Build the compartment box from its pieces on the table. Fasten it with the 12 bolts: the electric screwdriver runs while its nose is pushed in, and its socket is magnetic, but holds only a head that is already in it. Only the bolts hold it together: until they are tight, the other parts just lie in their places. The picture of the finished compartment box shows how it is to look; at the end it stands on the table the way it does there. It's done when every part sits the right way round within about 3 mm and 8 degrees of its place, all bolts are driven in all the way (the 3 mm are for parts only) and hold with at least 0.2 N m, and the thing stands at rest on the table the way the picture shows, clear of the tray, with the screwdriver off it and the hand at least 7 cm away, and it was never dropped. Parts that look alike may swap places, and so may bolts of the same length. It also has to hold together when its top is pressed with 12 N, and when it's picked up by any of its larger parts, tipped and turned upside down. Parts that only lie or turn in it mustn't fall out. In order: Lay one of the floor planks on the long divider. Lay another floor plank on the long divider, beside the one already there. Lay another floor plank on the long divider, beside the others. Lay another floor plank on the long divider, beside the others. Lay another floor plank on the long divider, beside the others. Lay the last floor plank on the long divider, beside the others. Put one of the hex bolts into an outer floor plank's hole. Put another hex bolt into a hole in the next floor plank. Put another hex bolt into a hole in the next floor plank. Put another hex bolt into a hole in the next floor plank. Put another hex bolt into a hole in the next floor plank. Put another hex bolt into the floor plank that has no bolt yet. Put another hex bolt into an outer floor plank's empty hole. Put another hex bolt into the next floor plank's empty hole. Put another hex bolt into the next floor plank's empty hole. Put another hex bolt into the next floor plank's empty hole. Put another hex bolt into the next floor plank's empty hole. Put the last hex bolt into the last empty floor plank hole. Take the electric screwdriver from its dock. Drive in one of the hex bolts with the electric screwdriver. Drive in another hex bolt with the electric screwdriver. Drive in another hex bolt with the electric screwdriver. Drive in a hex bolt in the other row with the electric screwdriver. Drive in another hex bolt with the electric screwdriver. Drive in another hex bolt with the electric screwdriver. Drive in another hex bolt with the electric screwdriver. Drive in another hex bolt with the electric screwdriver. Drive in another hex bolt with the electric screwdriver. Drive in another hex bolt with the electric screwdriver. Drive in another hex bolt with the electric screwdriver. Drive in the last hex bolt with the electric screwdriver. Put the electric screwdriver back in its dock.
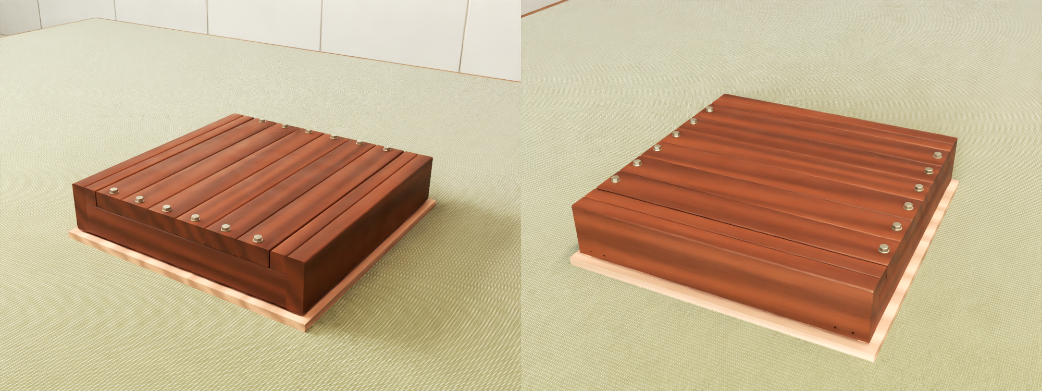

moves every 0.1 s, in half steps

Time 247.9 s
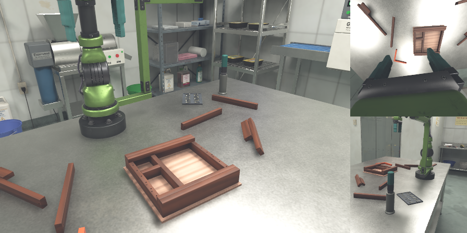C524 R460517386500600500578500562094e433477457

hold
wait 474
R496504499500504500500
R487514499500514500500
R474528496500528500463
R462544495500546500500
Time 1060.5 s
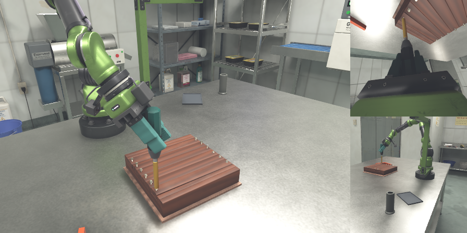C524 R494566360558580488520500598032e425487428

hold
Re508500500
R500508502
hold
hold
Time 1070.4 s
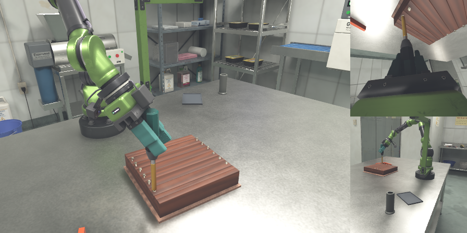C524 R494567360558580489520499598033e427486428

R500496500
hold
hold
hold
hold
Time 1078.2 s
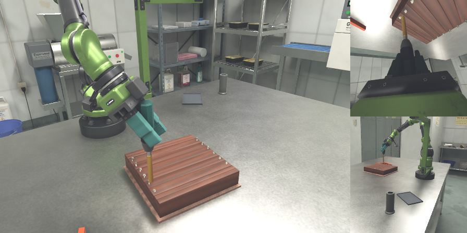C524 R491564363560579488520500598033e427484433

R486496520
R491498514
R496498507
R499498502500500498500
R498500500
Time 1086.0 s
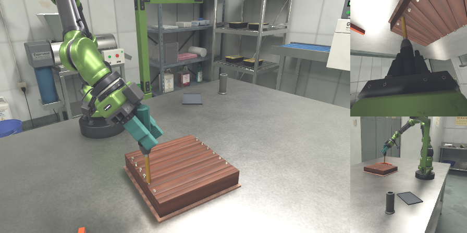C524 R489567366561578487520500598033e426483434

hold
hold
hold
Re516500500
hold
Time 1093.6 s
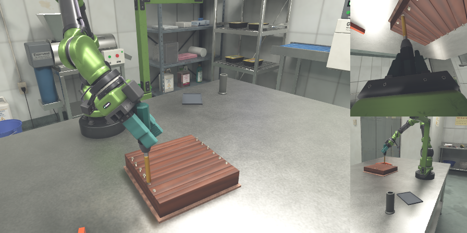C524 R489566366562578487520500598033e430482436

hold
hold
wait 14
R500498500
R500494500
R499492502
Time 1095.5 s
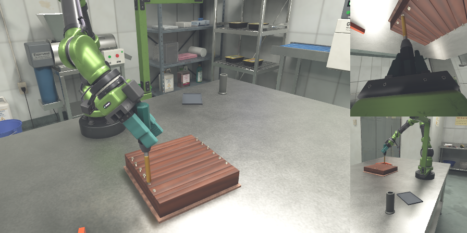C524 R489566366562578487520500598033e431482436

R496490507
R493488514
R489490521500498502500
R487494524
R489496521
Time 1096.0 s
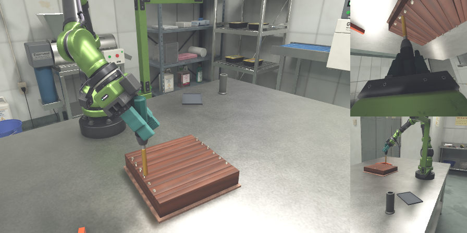C524 R487564370561578488519500598033e430481441

R493498514
R496498507
R499498502
hold
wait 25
R500500500
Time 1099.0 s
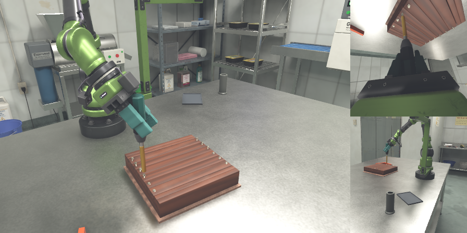C524 R486564372561578488519500598033e430480443

R500502500
R500504500
R500506498
hold
R498502500
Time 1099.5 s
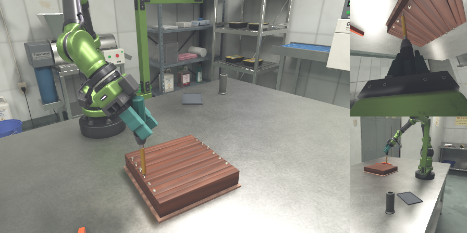C524 R486565372561578488519500598033e430480442

hold
R500500500
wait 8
R498500500
R498504500
R500504500
R500504500
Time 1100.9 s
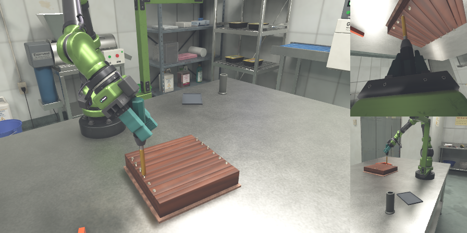C524 R486566372561578488519500598033e430480442

R500504500
hold
R500504500
R500506500
hold
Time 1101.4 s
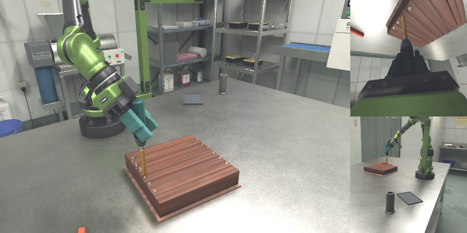C524 R486566372561578488519500598033e430480442

hold
hold
hold
hold
R500506500
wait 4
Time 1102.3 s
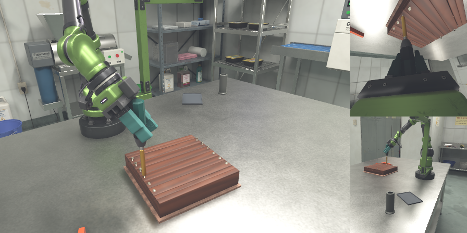C524 R486566372561578488519500598033e430481442

hold
R500504500
R500506500
hold
R500506500
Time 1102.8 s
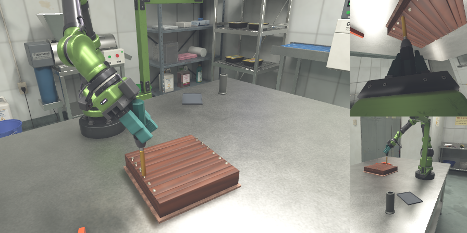C524 R486567372561578488519500598033e430481441

R500506500
hold
R500506500
hold
R500506500
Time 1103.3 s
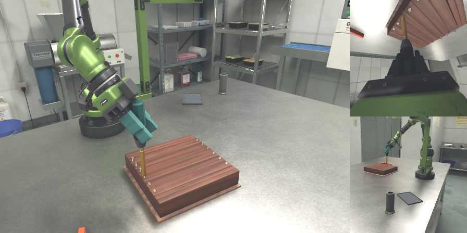C524 R486567372561578488519499598033e430481441

hold
hold
hold
R500506500
R500508500
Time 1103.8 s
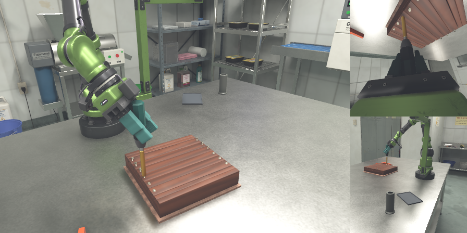C524 R486567372561578488519499598033e430481441

hold
R500508500
R500510500
hold
hold
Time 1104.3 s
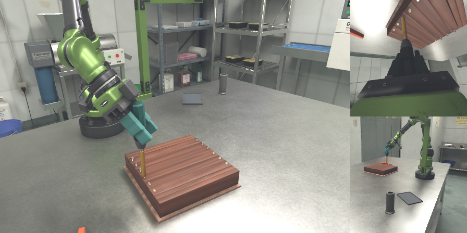C524 R486568372561578488519500598033e430481441

hold
R500508500
R500510500
hold
hold
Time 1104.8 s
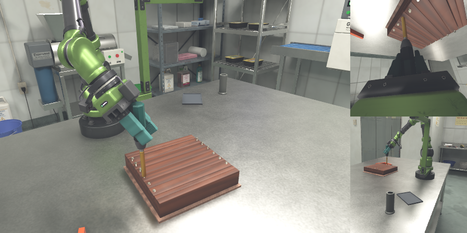C524 R486568372561578488519500598033e430481441

hold
hold
Re512500499
hold
R502508500
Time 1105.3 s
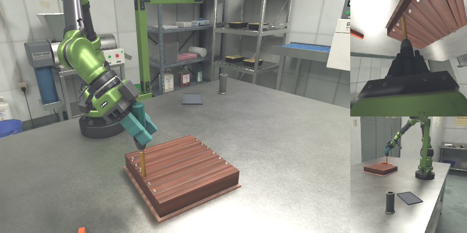C524 R486568372561578488519500598033e432481441

R500510500
hold
hold
hold
R500510500
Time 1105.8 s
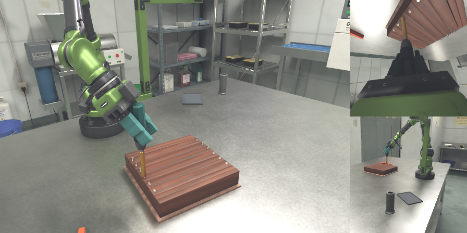C524 R486568372561578488519500598033e432481441

hold
hold
hold
hold
hold
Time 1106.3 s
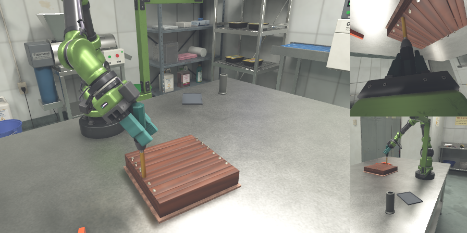C524 R486569372561578488519500598033e432481441

R500510500
hold
hold
hold
hold
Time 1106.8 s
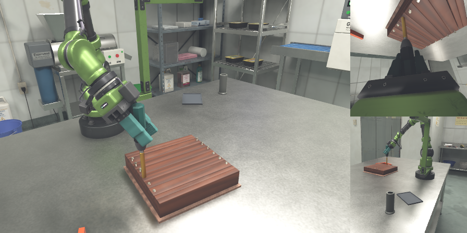C524 R486569372561578488519500598033e432481441

hold
hold
hold
R500510500
hold
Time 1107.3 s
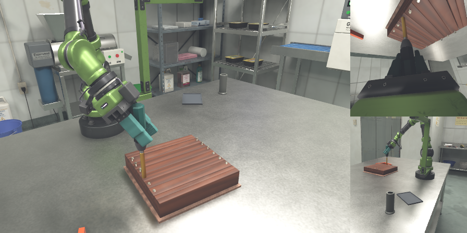C524 R486569372561578488519500598033e432481441

hold
hold
hold
hold
hold
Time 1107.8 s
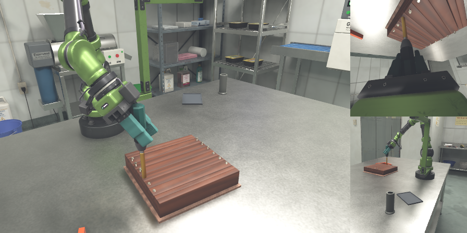C524 R486569372561578489519500598033e432481440

hold
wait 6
R500504500
R500498500
R500494500
R500494500
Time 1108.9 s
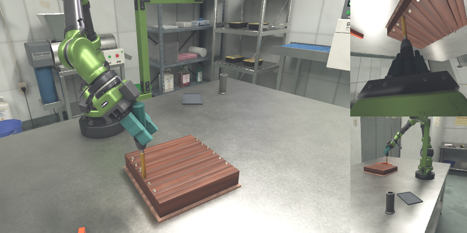C524 R486568372561578488519500598033e432481441

R500492498
R500488498
hold
R500498500
hold
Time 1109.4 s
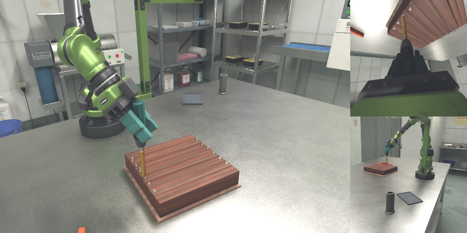C524 R486567372561578488519500598033e432480442

hold
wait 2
R498498500
R498496500
hold
R500496500
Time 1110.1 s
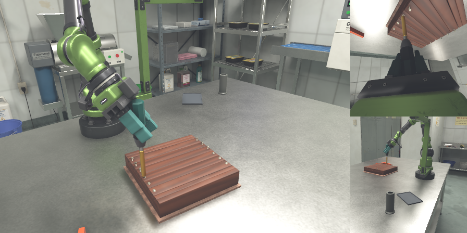C524 R486566372561578488519500598033e432480442

hold
hold
R500498500
R500496500
hold
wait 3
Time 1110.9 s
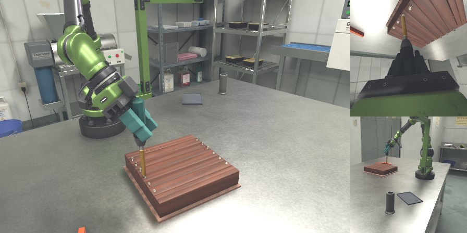C524 R486566372561578488519500598033e432480442

Re511500504
hold
hold
hold
hold
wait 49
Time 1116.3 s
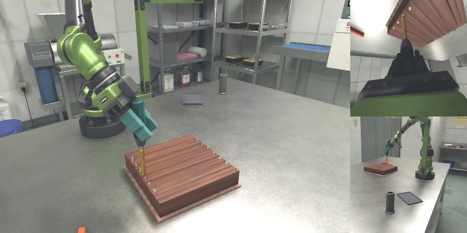C524 R486566372561578488519500598033e433480443

R500496502
R499494504
R494490510
R489490515
R487492522
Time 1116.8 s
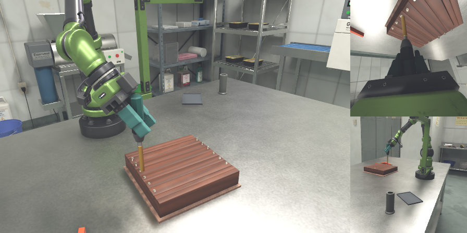C524 R485564374561578488519500598033e433480445

R487496524
R490496521500502500500
R493498514
hold
hold
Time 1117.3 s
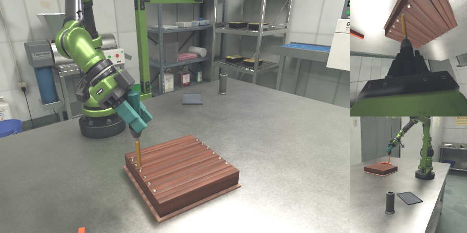C524 R483564378561578487520500598033e432478450

R500498500
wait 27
R500500500
R500502500
R500504502
R500506502
R500504500
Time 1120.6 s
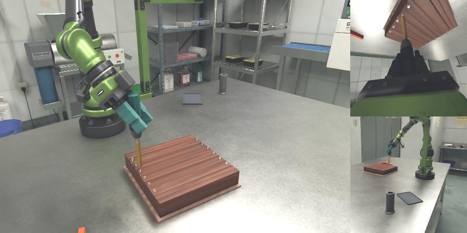C524 R483565378561578487520500598033e432478450

hold
hold
R500500500
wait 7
R500502500
R500504500
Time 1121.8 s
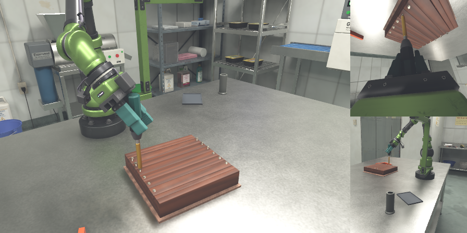C524 R483565378561578487520500598033e432479449

R500504500
R500504500
R500506500
R500508500
hold
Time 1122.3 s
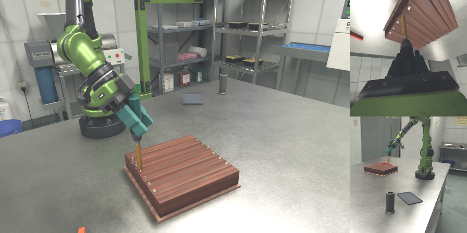C524 R483566378561578487520500598033e432479449

hold
hold
hold
hold
hold
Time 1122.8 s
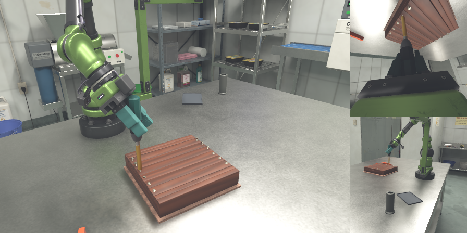C524 R483566378561578487520500598033e432479448

hold
R500504502
hold
hold
R502504500
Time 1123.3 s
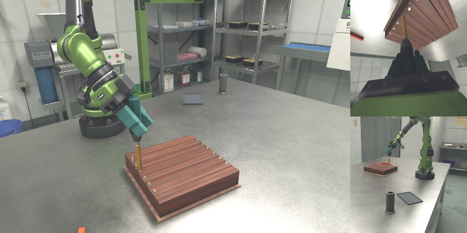C524 R483567378561578487520500598033e432479449

hold
hold
R500506502
hold
R500508500
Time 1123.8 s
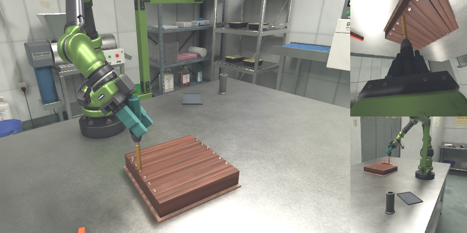C524 R483567378561578487520500598033e432479448

hold
R502508500
hold
R502508501
hold
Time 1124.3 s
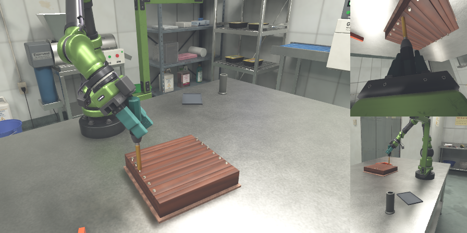C524 R483567378561579487520500598033e432479448

hold
hold
R502508500
hold
hold
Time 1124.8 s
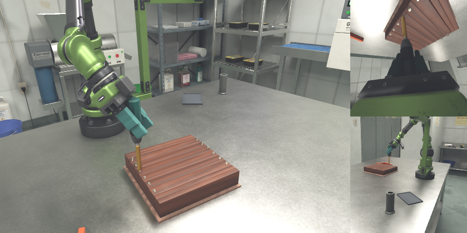C524 R483568378561579488520500598033e432479448

hold
hold
hold
hold
R500508502
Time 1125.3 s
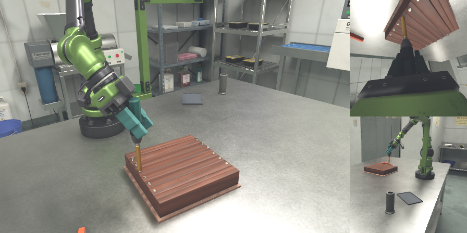C524 R483568378561579488520500598033e432479448

hold
hold
hold
R502508500
hold
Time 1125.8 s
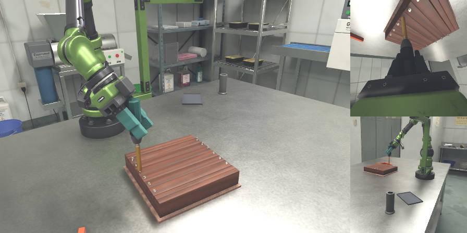C524 R483568378561578487520500598033e432479448

R502508501
hold
R502508501
hold
hold
